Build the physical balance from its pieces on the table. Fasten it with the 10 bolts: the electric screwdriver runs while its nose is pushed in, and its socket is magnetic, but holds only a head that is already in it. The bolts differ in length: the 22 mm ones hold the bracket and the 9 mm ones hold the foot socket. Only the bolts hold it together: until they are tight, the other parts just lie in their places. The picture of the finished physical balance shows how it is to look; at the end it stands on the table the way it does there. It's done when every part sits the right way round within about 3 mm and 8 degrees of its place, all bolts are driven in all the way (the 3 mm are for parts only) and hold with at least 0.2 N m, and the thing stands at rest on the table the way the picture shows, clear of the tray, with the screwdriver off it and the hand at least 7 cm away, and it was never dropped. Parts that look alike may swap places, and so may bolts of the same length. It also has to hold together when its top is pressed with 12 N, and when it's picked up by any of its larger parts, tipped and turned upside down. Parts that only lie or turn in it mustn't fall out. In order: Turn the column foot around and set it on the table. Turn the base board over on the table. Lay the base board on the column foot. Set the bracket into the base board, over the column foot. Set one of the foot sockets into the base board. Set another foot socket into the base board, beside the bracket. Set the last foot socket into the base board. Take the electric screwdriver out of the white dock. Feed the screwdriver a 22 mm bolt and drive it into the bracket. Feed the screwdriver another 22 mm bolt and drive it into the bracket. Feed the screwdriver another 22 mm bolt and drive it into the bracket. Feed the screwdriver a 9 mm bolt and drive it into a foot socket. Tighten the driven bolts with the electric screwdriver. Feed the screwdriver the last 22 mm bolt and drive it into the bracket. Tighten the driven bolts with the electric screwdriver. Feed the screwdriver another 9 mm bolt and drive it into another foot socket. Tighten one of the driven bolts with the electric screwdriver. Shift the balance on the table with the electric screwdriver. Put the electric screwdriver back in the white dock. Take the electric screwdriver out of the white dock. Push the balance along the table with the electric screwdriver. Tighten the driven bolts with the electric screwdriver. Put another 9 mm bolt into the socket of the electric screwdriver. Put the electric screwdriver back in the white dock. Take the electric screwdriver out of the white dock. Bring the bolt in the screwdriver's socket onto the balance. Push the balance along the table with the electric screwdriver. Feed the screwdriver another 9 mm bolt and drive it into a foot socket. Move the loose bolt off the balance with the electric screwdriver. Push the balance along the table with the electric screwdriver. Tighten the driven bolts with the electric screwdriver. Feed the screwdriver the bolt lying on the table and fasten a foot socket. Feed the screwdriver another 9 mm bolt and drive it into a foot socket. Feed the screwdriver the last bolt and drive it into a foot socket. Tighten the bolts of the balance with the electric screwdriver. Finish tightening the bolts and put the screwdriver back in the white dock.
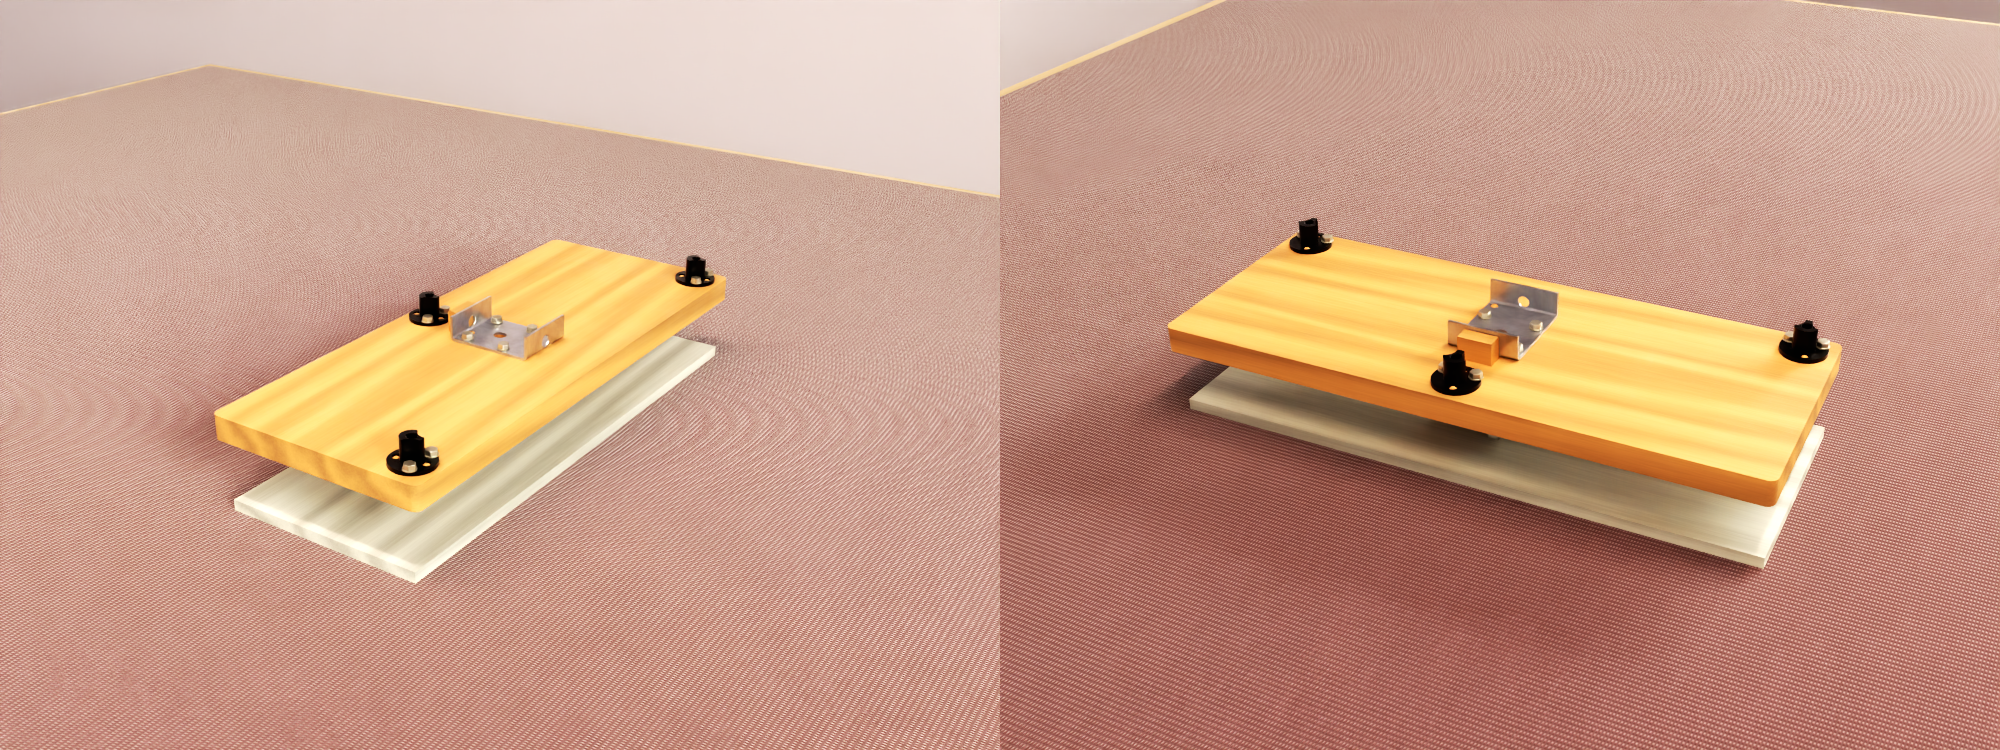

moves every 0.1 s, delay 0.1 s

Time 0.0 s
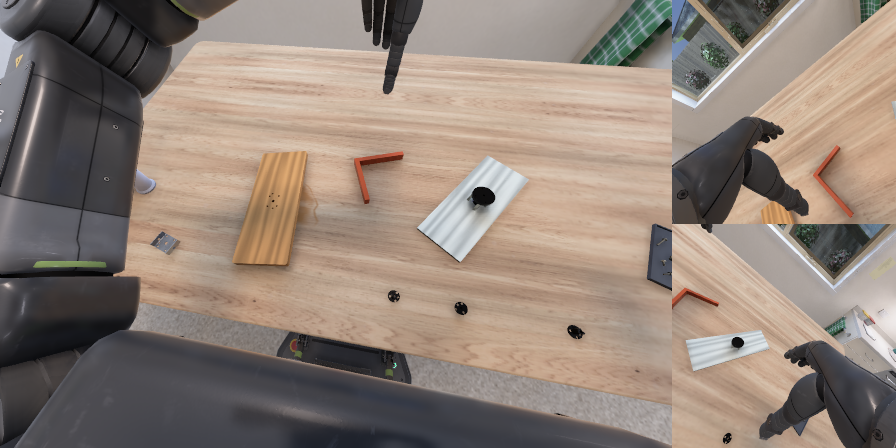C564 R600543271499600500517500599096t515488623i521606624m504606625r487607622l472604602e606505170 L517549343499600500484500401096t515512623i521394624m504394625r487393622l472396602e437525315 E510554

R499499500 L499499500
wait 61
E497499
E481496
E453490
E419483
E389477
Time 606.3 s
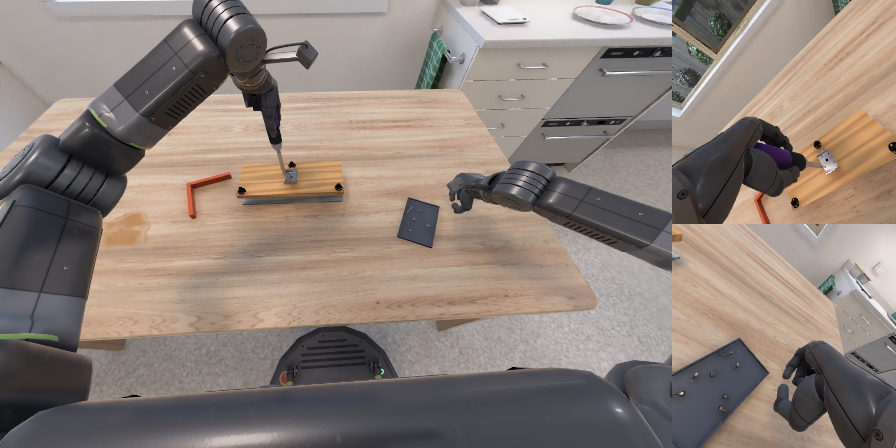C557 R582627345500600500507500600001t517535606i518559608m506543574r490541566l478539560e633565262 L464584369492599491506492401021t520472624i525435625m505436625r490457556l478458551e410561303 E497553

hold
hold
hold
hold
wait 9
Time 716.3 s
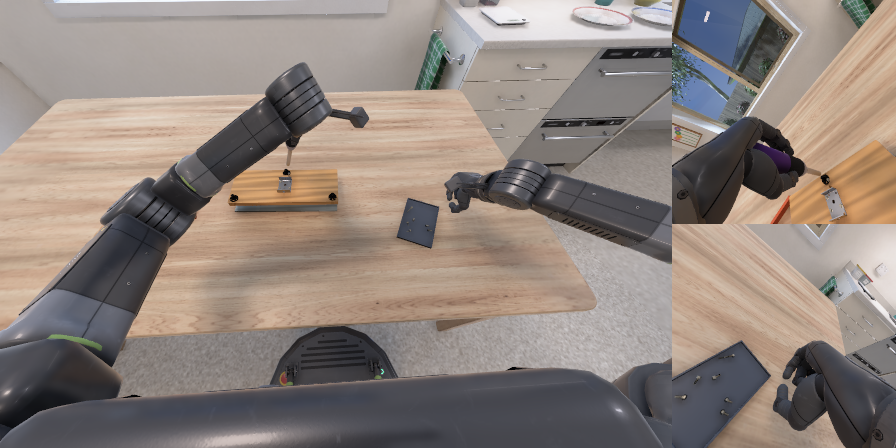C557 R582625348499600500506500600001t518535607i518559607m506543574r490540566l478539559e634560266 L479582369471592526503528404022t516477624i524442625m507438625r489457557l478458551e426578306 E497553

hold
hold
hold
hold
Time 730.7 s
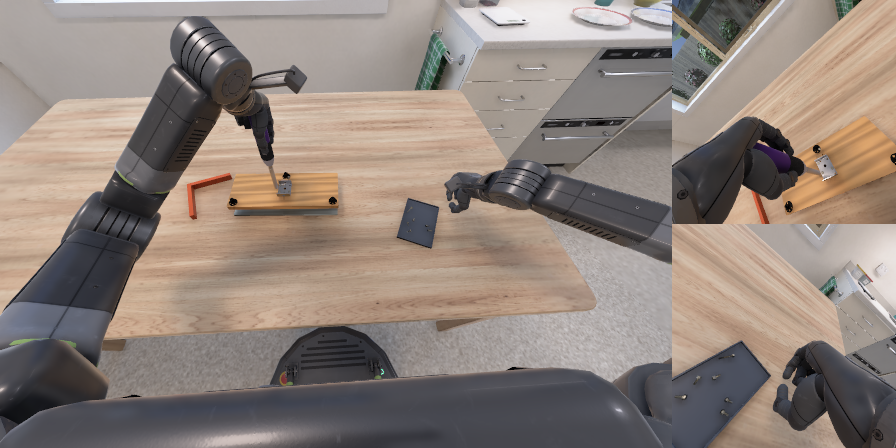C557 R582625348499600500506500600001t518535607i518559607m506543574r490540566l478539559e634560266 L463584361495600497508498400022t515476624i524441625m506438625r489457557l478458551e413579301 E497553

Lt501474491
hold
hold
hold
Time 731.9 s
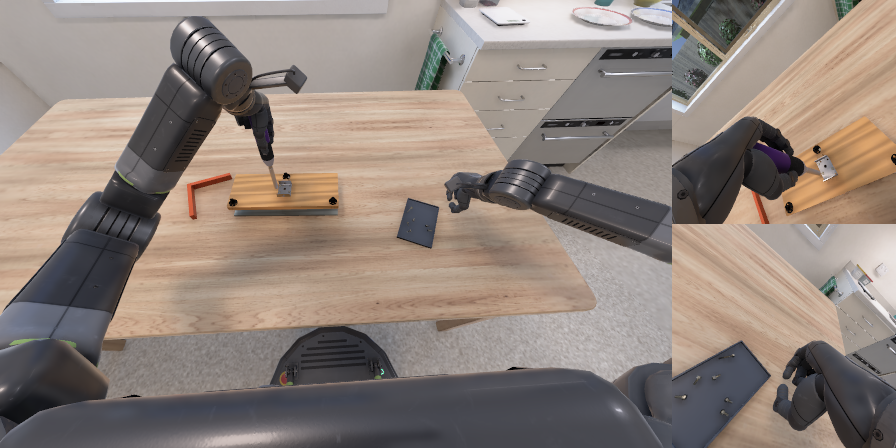C557 R582625348499600500506500600001t518535607i518559607m506543574r490540566l478539559e634560266 L463584361495600497508498400022t515476624i524441625m506438625r489457557l478458551e413579301 E497553

hold
hold
hold
hold
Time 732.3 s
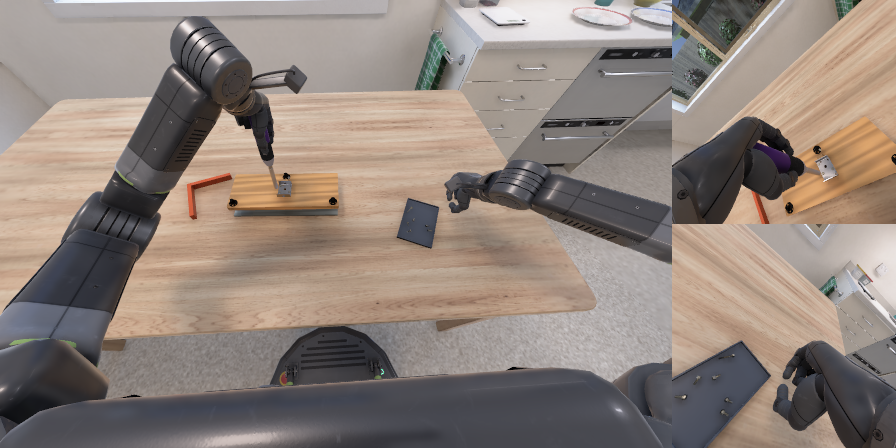C557 R582625348499600500506500600001t518535607i518559607m506543574r490540566l478539559e634560266 L463584361495600497508498400022t515476624i524441625m506438625r489457557l478458551e413579301 E497553

hold
hold
hold
hold
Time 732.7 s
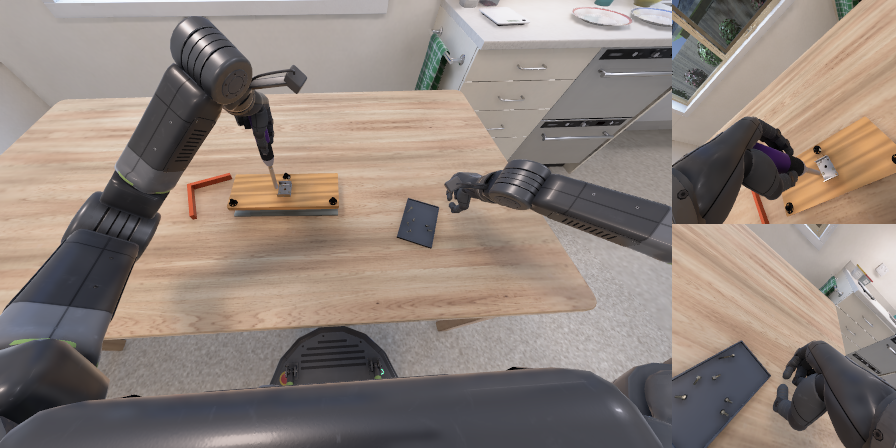C557 R582625348499600500506500600001t518535607i518559607m506543574r490540566l478539559e634560266 L463584361495600497508498400022t515476624i524441625m506438625r489457557l478458551e413579301 E497553

hold
hold
hold
hold
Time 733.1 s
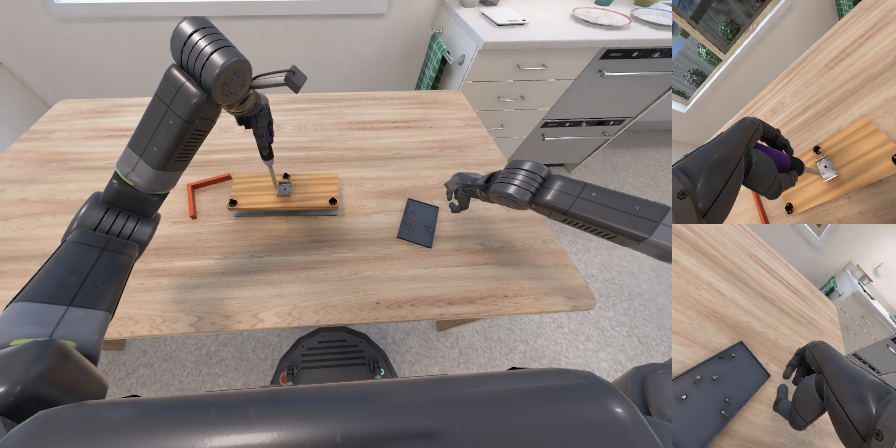C557 R582625348499600500506500600001t518535607i518559607m506543574r490540566l478539559e634560266 L463584361495600497508498400022t515476624i524441625m506438625r489457557l478458551e413579301 E497553

hold
hold
hold
hold
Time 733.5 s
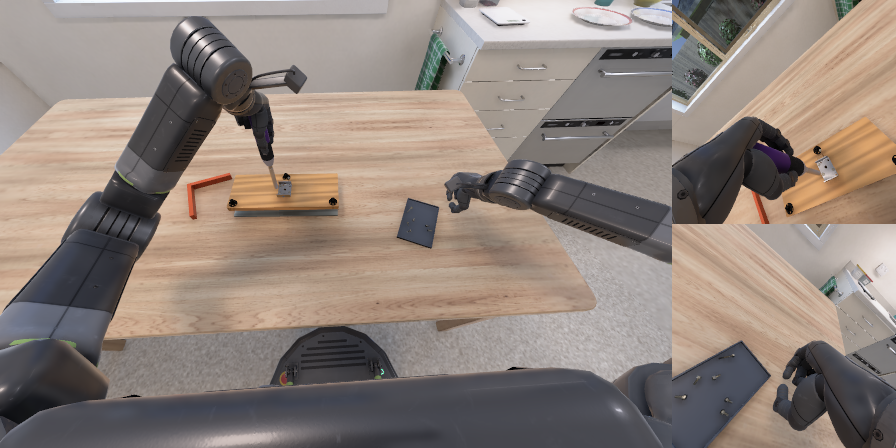C557 R582625348499600500506500600001t518535607i518559607m506543574r490540566l478539559e634560266 L463584361495600497508498400022t515476624i524441625m506438625r489457557l478458551e413579301 E497553

hold
hold
hold
L500499498
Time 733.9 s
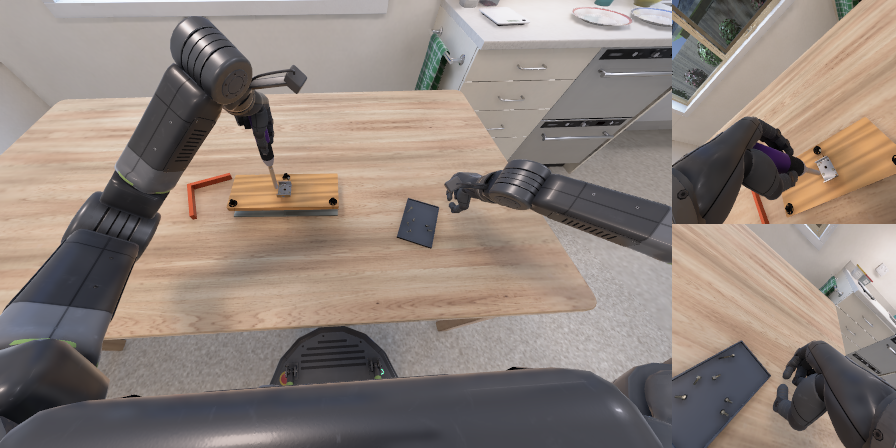C557 R582625348499600500506500600001t518535607i518559607m506543574r490540566l478539559e634560266 L463584361495600497508498400022t515476624i524441625m506438625r489457557l478458551e413579301 E497553

L502501498
L504503497e499501500
L505505496
L503504497
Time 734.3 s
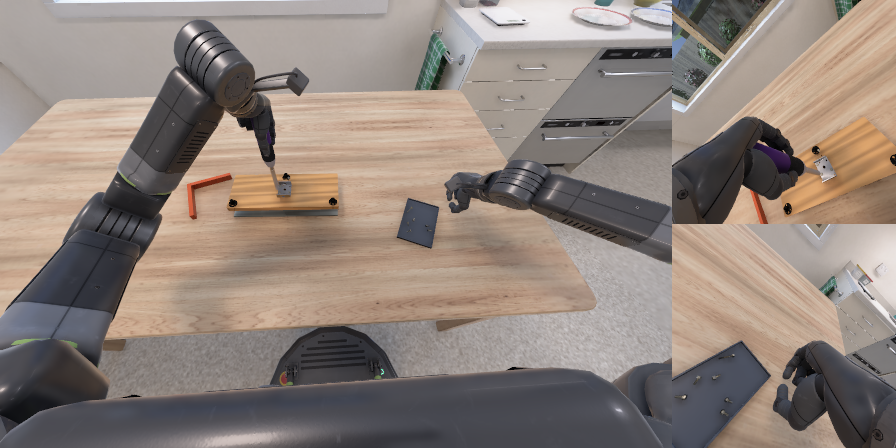C557 R582625348499600500506500600001t518535607i518559607m506543574r490540566l478539559e634560266 L464585360495600497508498400022t515476624i524441625m506438625r489457557l478458551e413580301 E497553

L501503498
L499502498
L498501498
L498500499
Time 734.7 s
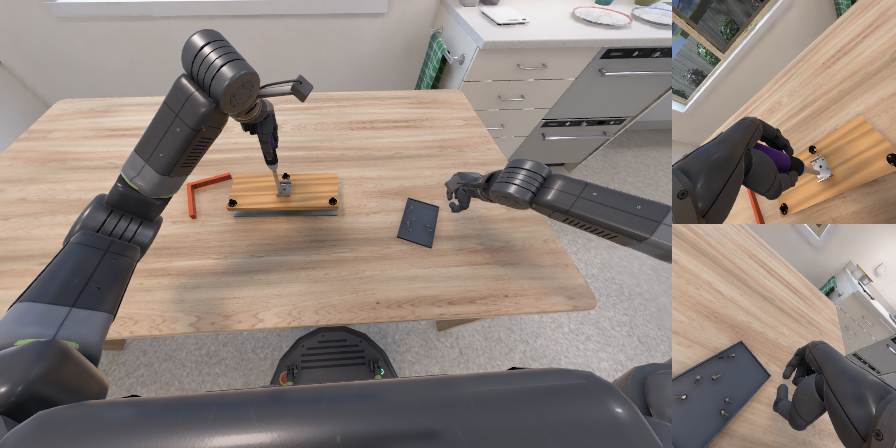C558 R582625348499600500506500600001t518535607i518559607m506543574r490540566l478539559e634560266 L465587359495600497508498400022t515476624i524441625m506438625r489457557l478458551e413581300 E497553

hold
hold
hold
hold
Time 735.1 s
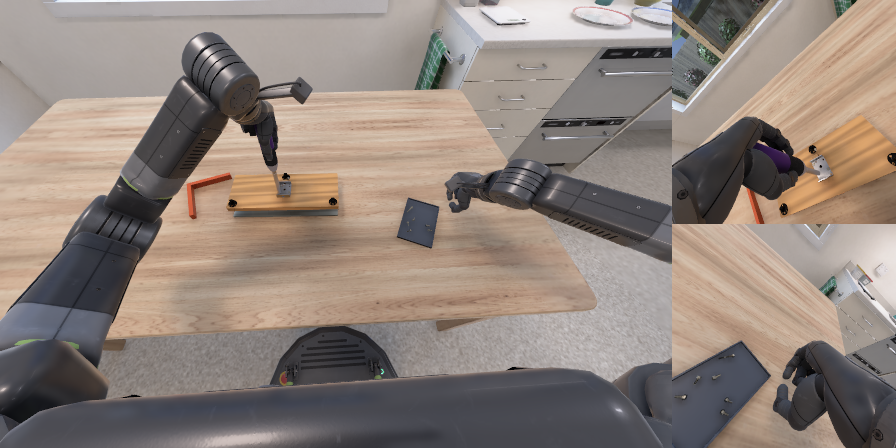C558 R582625348499600500506500600001t518535607i518559607m506543574r490540566l478539559e634560266 L465587360495600497508498400022t515476624i524441625m506438625r489457557l478458551e413581300 E497553

Lt501471490i498509497m499514493
L500503499t502467488i498511496m499516492
L500508499t502466487
L500511498i498511496
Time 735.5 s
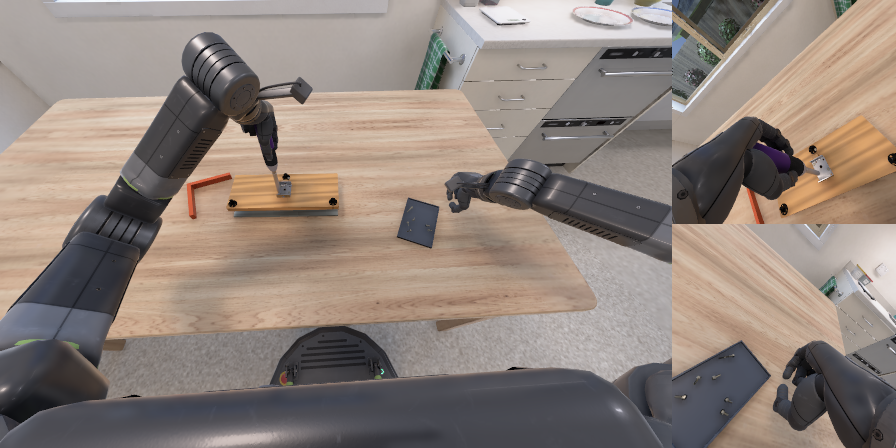C558 R582625348499600500506500600001t518535607i518559607m506543574r490540566l478539559e634560266 L465588360495600498508498400021t515476624i524441625m505438625r489457556l478458551e413581300 E497553

L499512498
L498511499
Lt503467488i497515493m500515493
hold
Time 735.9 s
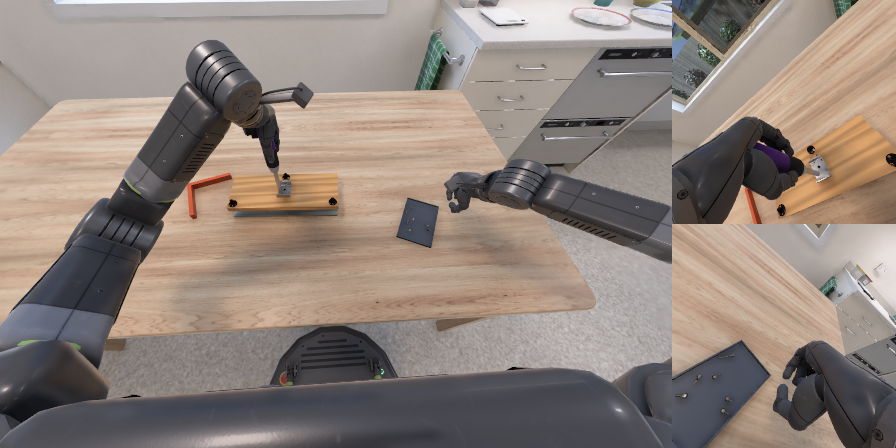C557 R582625348499600500506500600001t518535607i518559607m506543574r490540566l478539559e633560267 L465589360496600498508498400021t515476624i524442625m505438625r489457556l478458551e412582300 E497553

hold
Li496514494
Lt497468489m501513494
L500509499
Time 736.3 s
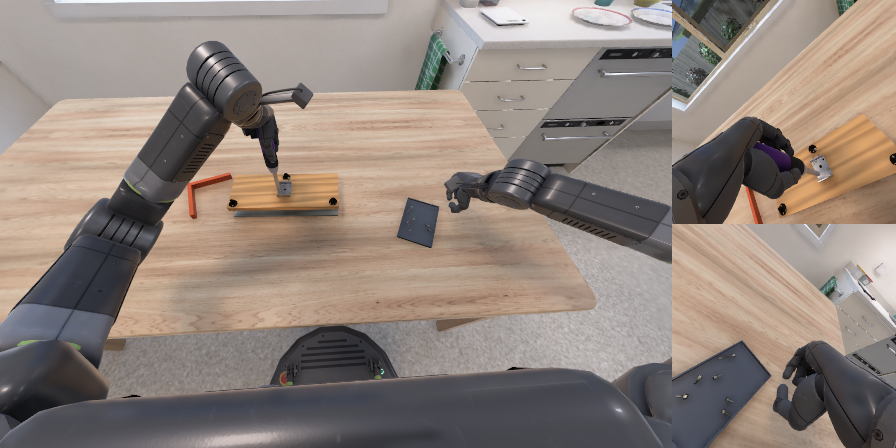C557 R582625348499600500506500600001t518535607i518559607m506543574r490540566l478539559e634560267 L465589360495600498509498400019t519476624i524443624m505439624r490457556l478458551e413582300 E497553

L499510499t498468488
Lt498468488
Lt497468488
L499511499t500468488
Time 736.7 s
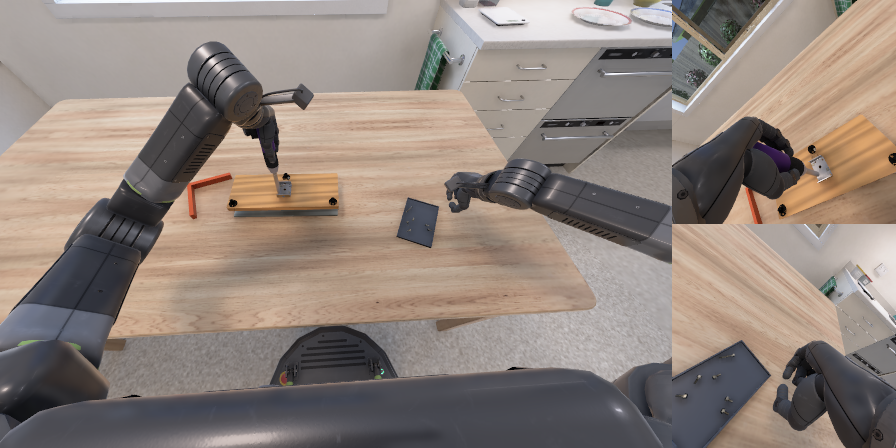C557 R582625348499600500506500600001t518535607i518559607m506543574r490540566l478539559e633560267 L465589360495600498509499400020t519476624i524443624m505439625r490457556l478458551e412582300 E497553

Lm500514493
hold
hold
hold
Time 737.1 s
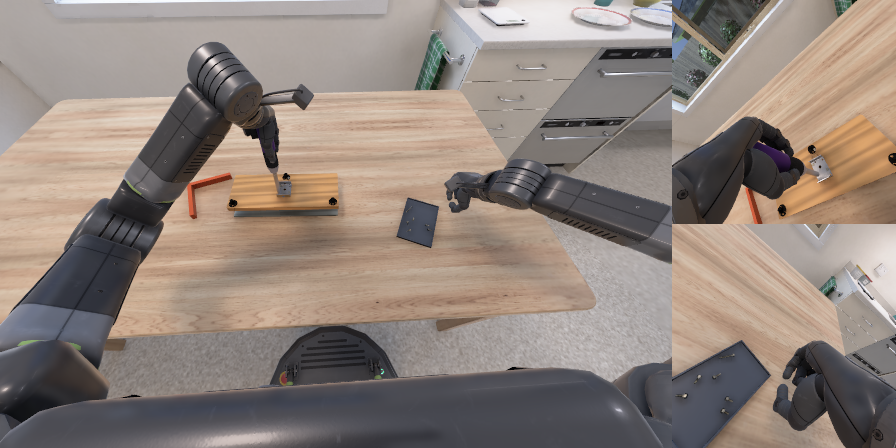C557 R582625348499600500506500600001t518535607i518559607m506543574r490540566l478539559e633560267 L465589360495600498508499400020t519476624i524443624m505439624r490457556l478458551e412582300 E497553

hold
hold
hold
Le506515495
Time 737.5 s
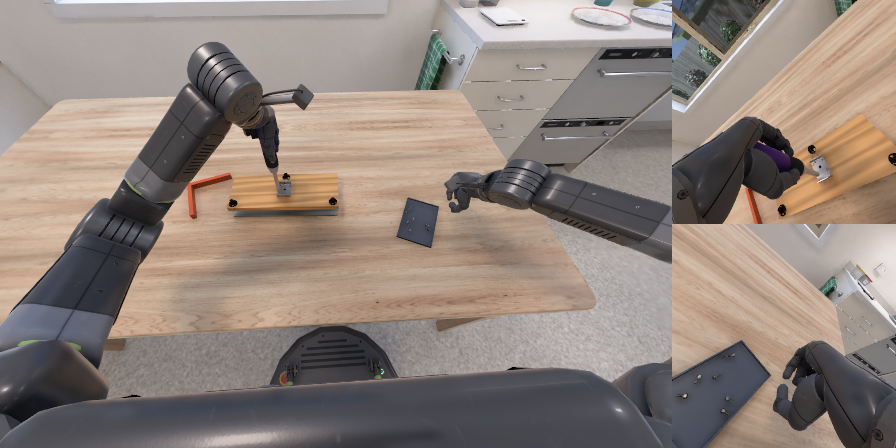C557 R582625348499600500506500600001t518535607i518559607m506543574r490540566l478539559e633560267 L465589360495600498508499400019t519476624i524443624m505439624r490457556l478458551e412582300 E497553

L499508499t499470490i497513495m500513494
L498505499t499472490i497512495m500512494
L498501499t499473491
L498499499t499474492m501511495
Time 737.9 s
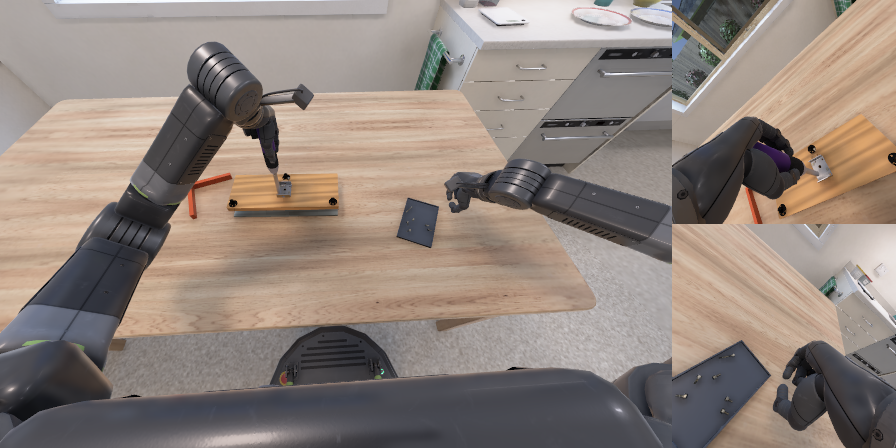C557 R582625348499600500506500600001t518535607i518559607m506543574r490540566l478539559e633560267 L465589360495600498508498400020t519476624i524442625m505439625r490457556l478458551e414584300 E497553

L499499499i498512496
L499500499t499475492
hold
hold
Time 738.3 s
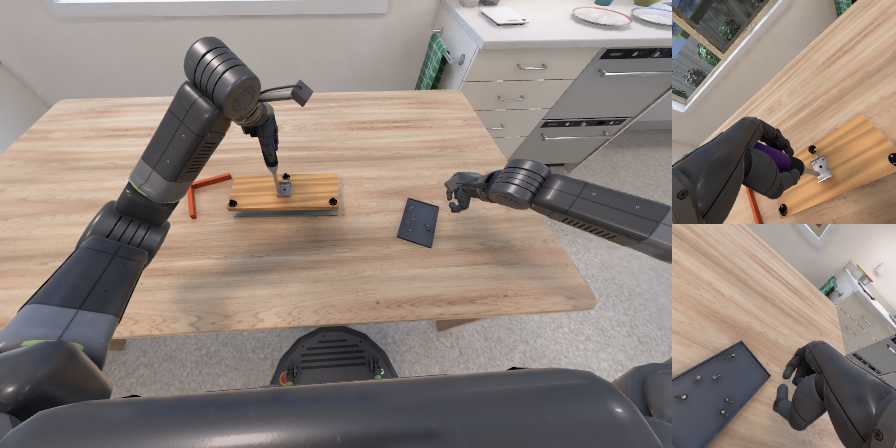C557 R582625348499600500506500600001t518535607i518559607m506543574r490540566l478539559e634560267 L465588360495600498508498400020t519476624i524442625m506439625r490457556l478458551e415584300 E497553

hold
hold
Li497511495
hold
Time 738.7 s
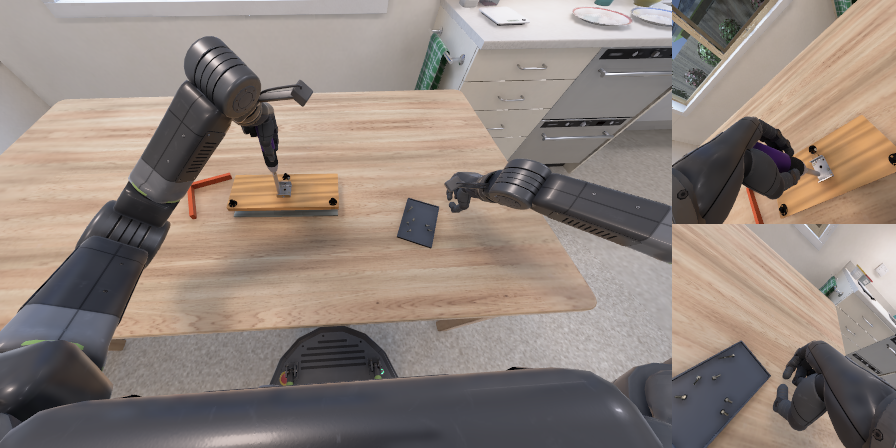C557 R582625348499600500506500600001t518535607i518559607m506543574r490540566l478539559e634560267 L465588360495600498508498400020t519476624i524442625m506439625r490457556l478458551e415584300 E497553

Lt498476493
Lm500511495
Li498511496
hold
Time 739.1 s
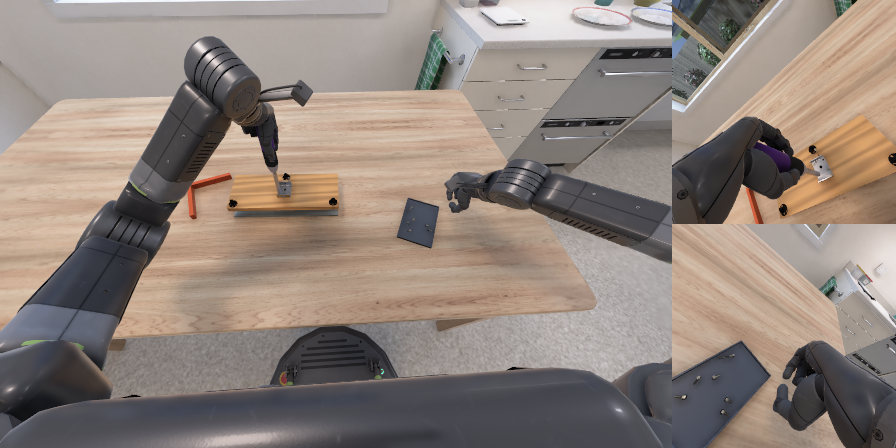C557 R582625348499600500506500600001t518535607i518559607m506543574r490540566l478539559e634560267 L465588360495600498508498400020t519476624i524442625m506439625r490457556l478458551e415584300 E497553

hold
hold
hold
hold
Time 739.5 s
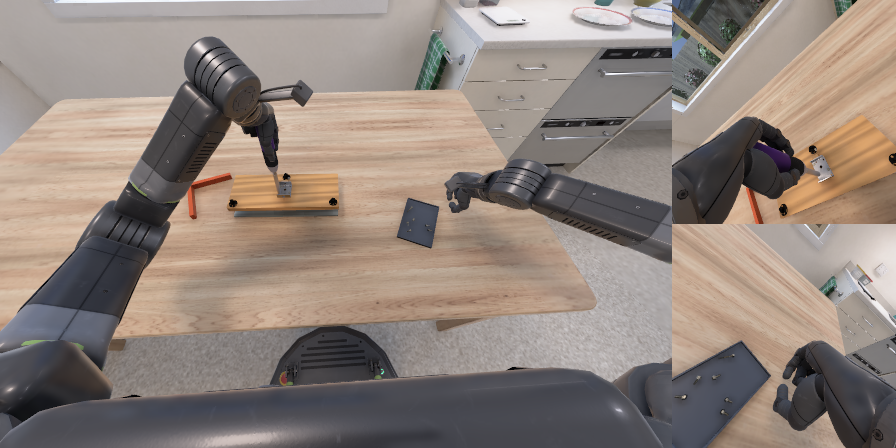C557 R582625348499600500506500600001t518535607i518559607m506543574r490540566l478539559e634560267 L465588360495600498508498400020t519476624i524442625m506439625r490457556l478458551e415584300 E497553

hold
L499502498t499481495i498508497m500508496
Lt500494499i499503499m500503499
L499501498t500501500i500499500m500499500
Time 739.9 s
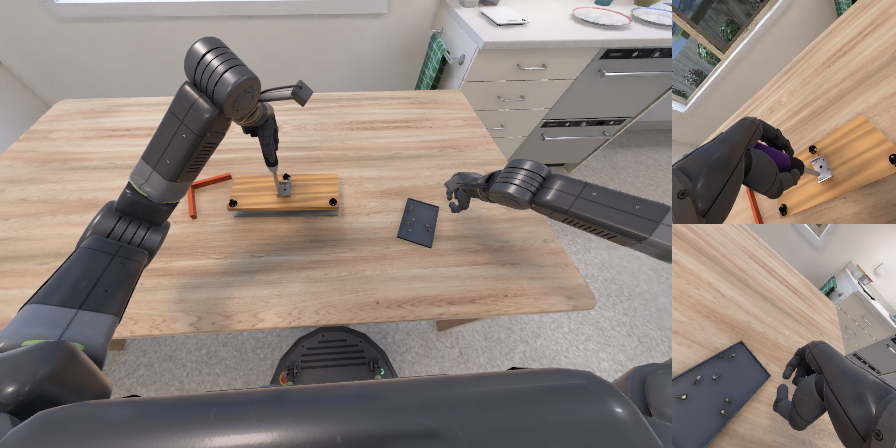C557 R582625348499600500506500600001t518535607i518559607m506543574r490540566l478539559e634560267 L465588360495600498508498400020t519476624i524442625m506438625r490457556l478458551e415584300 E497553

L496500496496500501500t500501500i500499500m500499500
L493499494494500502500t499501500i500498500m500498500e495490502
L493499495495500502500t499502500i500498500m500498500
L495500497497500501500t499505500i499495499m500495499r500501501l500501501e493490501
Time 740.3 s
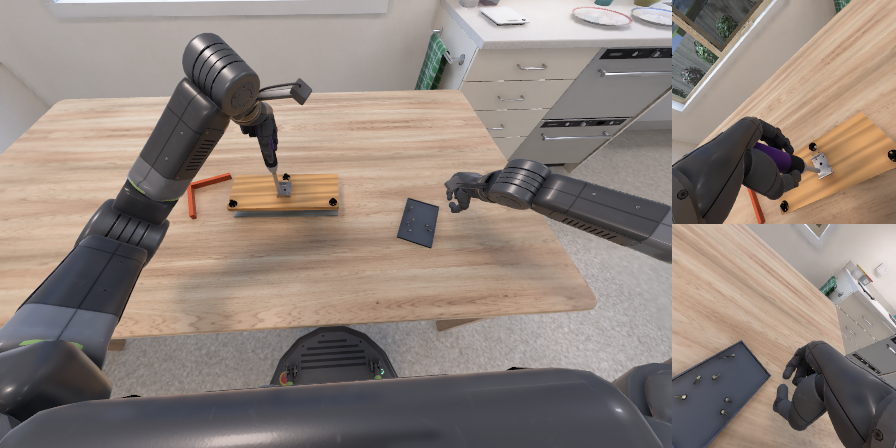C557 R582625348499600500506500600001t518535607i518559607m506543574r490540566l478539559e634560267 L464588359494600494508495400026t520478624i525438626m506435625r490457556l478458551e414582300 E497553

Lt497504500i499492499m500494499r500501502
L498501499t496502500i498492499m500495500r500502505l501502505e494492501
L499502500t495500500m500498500r500502508l501501503
L499502500t496499501i499499501m500500501r500501505l501501505e494493500
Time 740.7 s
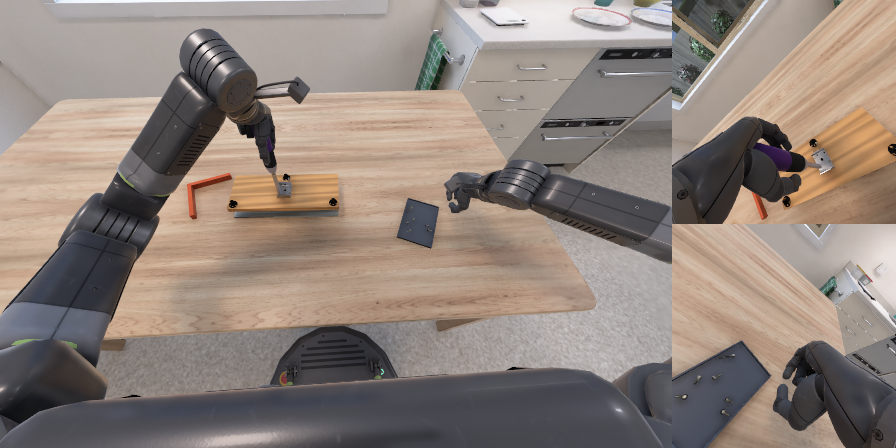C557 R582625348499600500506500600001t518535607i518559607m506543574r490540566l478539559e634560267 L463588358493599492508492401039t516483624i524429625m506429625r490459560l478460554e411579301 E497553

L499502499t497498501i500501501l500501504
Lr500500502l500501504
Lt500497500
hold
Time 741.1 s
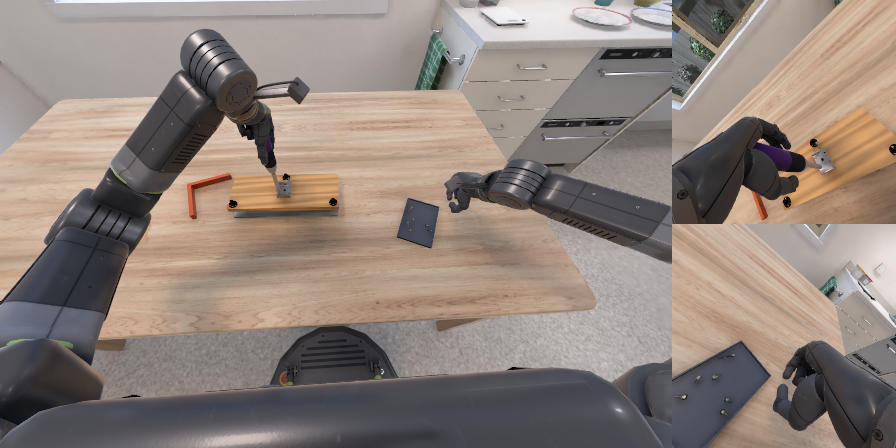C557 R582625348499600500506500600001t518535607i518559607m506543574r490540566l478539559e634560267 L462588359493599492509492401038t513482625i524429625m506429626r490459564l478461559e410577300 E497553

hold
Lt501498499
hold
Lt501499499
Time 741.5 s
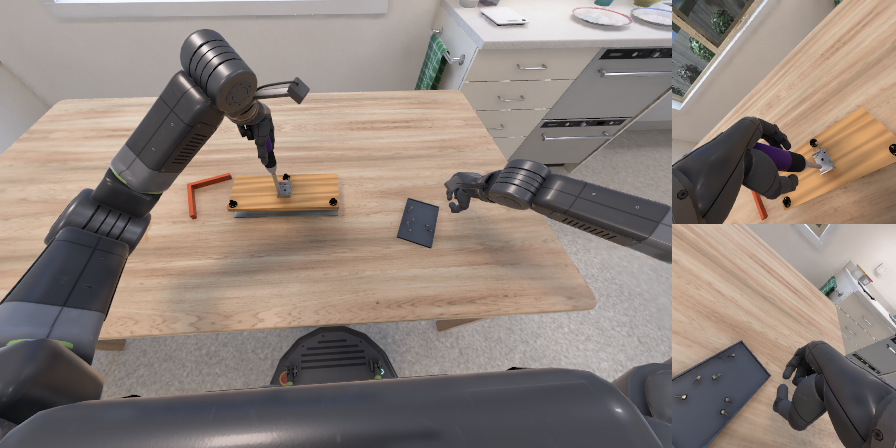C557 R582625348499600500506500600001t518535607i518559607m506543574r490540566l478539559e634560267 L462588359493599492509492401036t514480625i524429625m506429626r490459566l478461560e410577300 E497553

Lt501499500
Lt501497500i500502500m500502500
L500500498t501493499i500504499m500504498r500500499l501499499
Lt501488498i499506499m500506498r500500497l501499497
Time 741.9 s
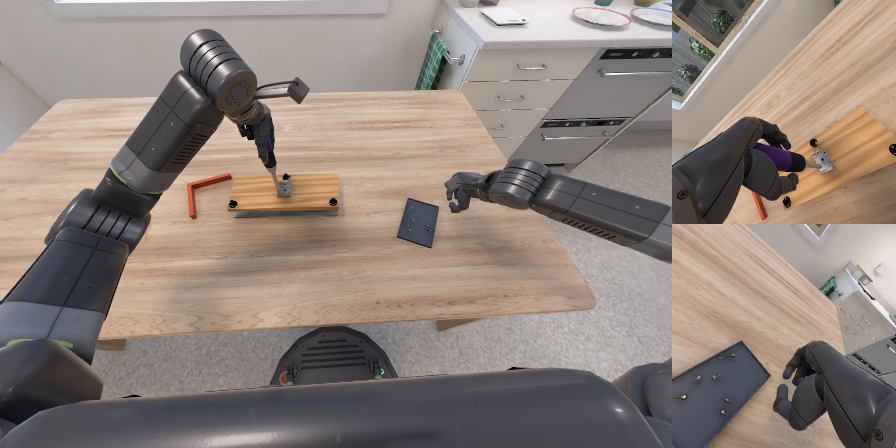C557 R582625348499600500506500600001t518535607i518559607m506543574r490540566l478539559e634560267 L462588359493599492509492401034t515479624i524429625m506429626r490459566l478461560e410577300 E497553

Lt501482496i499509498m500508497
L499501498t502479494i499510497m500509497r500500497l501500497
Lr500500497
Lt502478493i499511497m499510497l500500498
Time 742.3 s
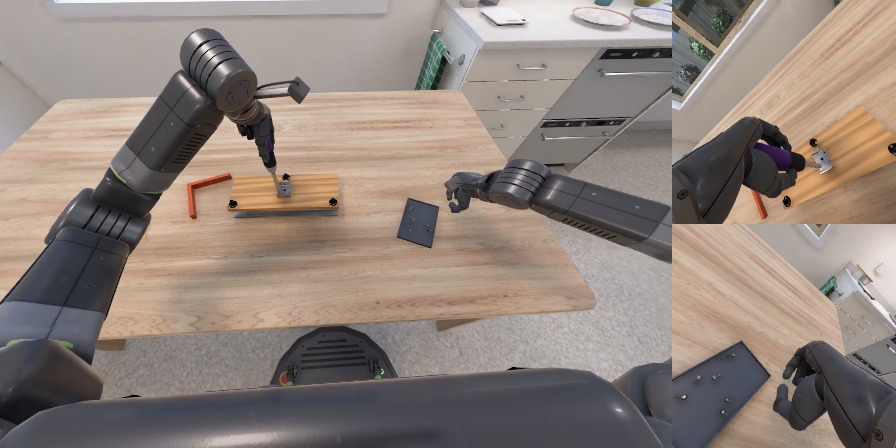C557 R582625348499600500506500600001t518535607i518559607m506543574r490540566l478539559e634560267 L462588358493599492508492401023t516473623i524434625m506435624r490459562l479461556e410577300 E497553

Lr500500497l500500498
Ll500500498
Lm500509497r500499497l500499498
Ll500499498
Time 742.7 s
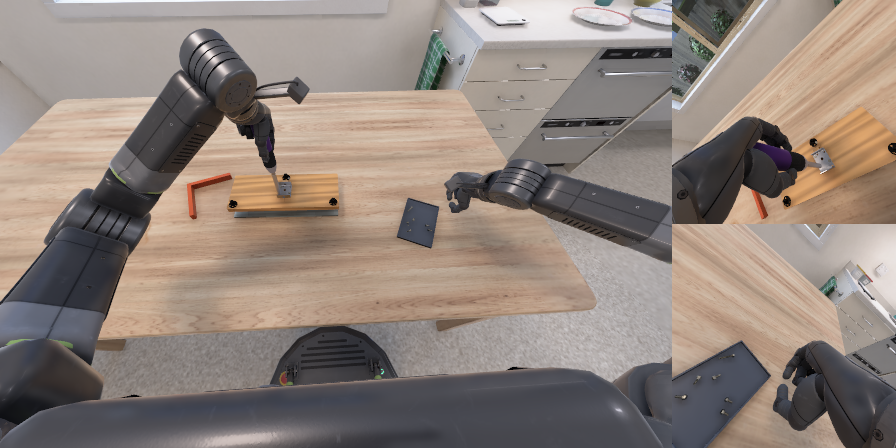C557 R582625348499600500506500600001t518535607i518559607m506543574r490540566l478539559e634560267 L462588358493599492508492401023t516473623i524434625m506435624r490459559l479460553e410577300 E497553

Lt501478493r500499498
Lr500499498l500499499
Ll500499499e512515500
Lr500499499
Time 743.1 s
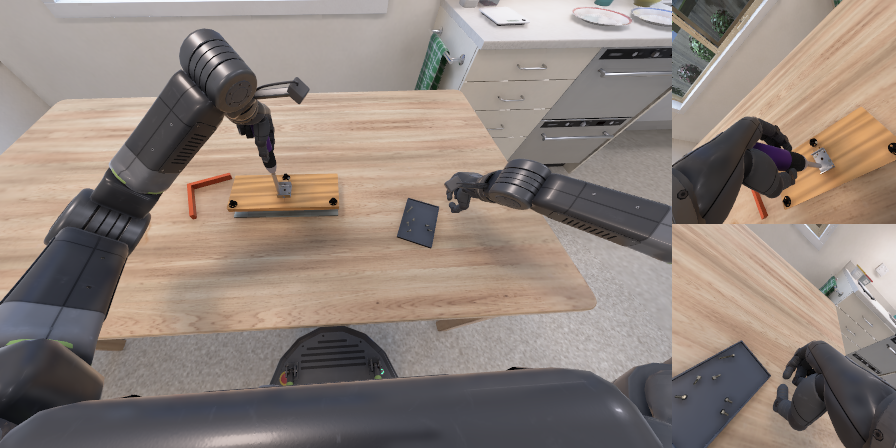C557 R582625348499600500506500600001t518535607i518559607m506543574r490540566l478539559e634560267 L462588358493599492509492401023t516473623i524434625m506435624r490458557l478459552e410577300 E497553

L497501499500500498500r500499499
L493499499500500496500e490499495
L488500498500500493500e481497491
L485500498500500491500
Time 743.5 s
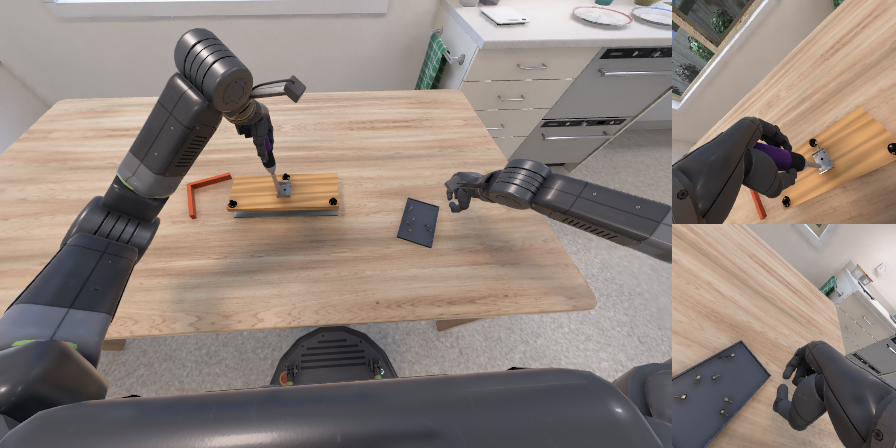C557 R582625348499600500506500600001t518535607i518559607m506543574r490540566l478539559e633560266 L461588358497600492508492401023t516473623i524434625m506435624r490457556l478459551e409580298 E497553

L484500499500500489500
L484501499500500489500
L484501499500500489500
L484502498501500489500
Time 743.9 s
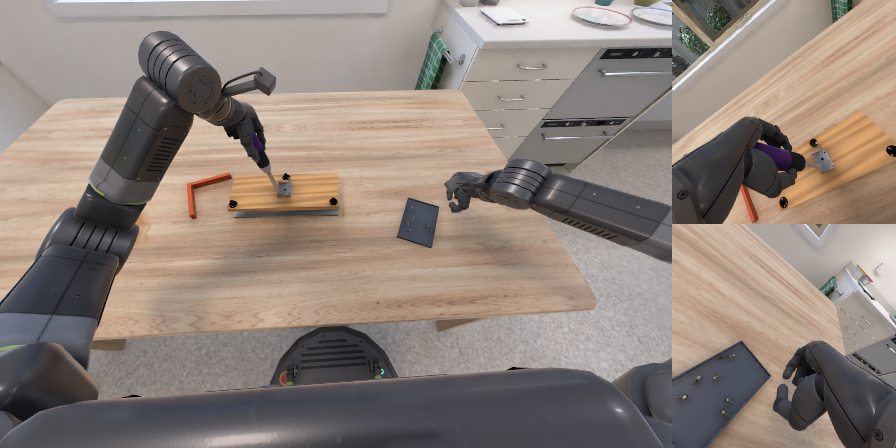C557 R582625348499600500506500600001t518535607i518559607m506543574r490540566l478539559e634560266 L456588358511599492507491401023t516473623i524434625m506435624r490457556l478459551e403583293 E497553

L484503498501500489500
L484503498500500489500
L485504498500500489500
L486503498500500490500
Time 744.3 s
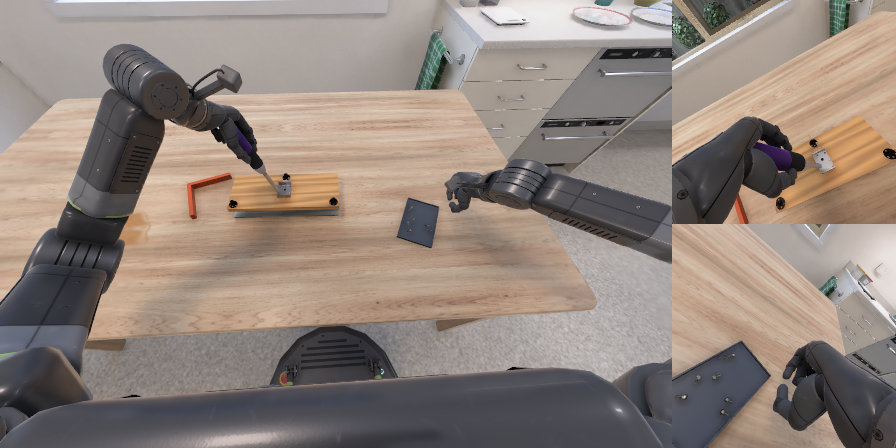C557 R582625348499600500506500600001t518535607i518559607m506543574r490540566l478539559e634560267 L450590358526596492506491401023t516473623i524434625m506435624r490457556l478459551e397587286 E497553

L489500499500500493500i498511497
L492496500
L495489499500500499500
L497484498t502478493
